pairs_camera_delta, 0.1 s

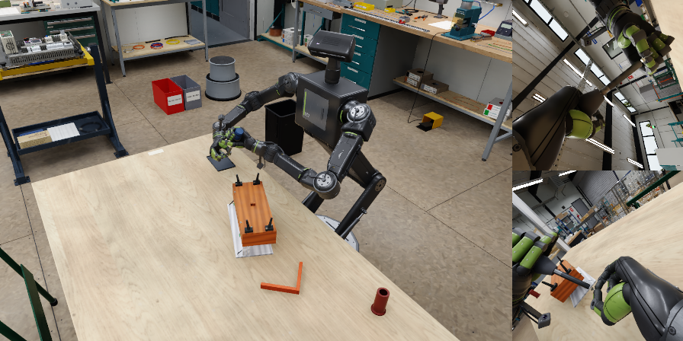R -132 -60 1841, 65 60 -46, -74 37 -56, 0, tips 17 40 106, 19 52 108, 6 45 63, -10 43 56, -22 42 51. L -145 -130 1718, -94 7 -32, 25 77 -58, 0, tips 15 -43 124, 17 -53 123, 6 -42 77, -10 -38 74, -22 -36 71. Base. Camera 1103, 2 -83 -56

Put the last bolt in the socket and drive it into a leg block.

R: position x=+1 y=-1 z=-3 thumb thumb_x=+2 thumb_y=+13 thumb_z=-9 index index_x=+3 index_y=-13 index_z=-9 middle middle_x=+0 middle_y=+0 middle_z=+1 ring ring_x=+0 ring_y=-1 ring_z=+1 little little_x=+0 little_y=-1 little_z=+0 | L: position x=+0 y=+0 z=+0 rotation rx=+0.1 ry=+0.2 rz=-0.2 thumb thumb_x=+2 thumb_y=-16 thumb_z=-6 index index_x=+2 index_y=+12 index_z=-6 middle middle_x=+0 middle_y=-1 middle_z=-4 ring ring_x=+0 ring_y=-2 ring_z=-8 little little_x=+2 little_y=-2 little_z=-12 | base forward=+0 left=+0 turn_left=+0.0
